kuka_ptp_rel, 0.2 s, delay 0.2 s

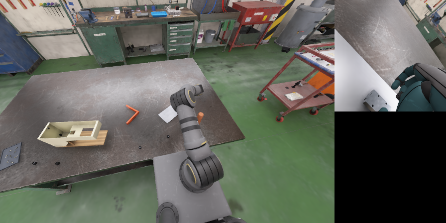R joints -10 65 -45 80 94 58 -105, 591 -93 797, -1 0 -100, 84 54 0, 22, tips 13 15 91, 14 64 91, 5 36 62. Torso joints 528. Base. Camera 12 144 1491, 58 -12 -81, -20 -98 0

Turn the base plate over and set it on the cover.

PTP_REL {A1 0.29, A2 0.45, A3 0.33, A4 -0.36, A5 0.19, A6 -0.21, A7 -0.21}
GRIP(22.0)
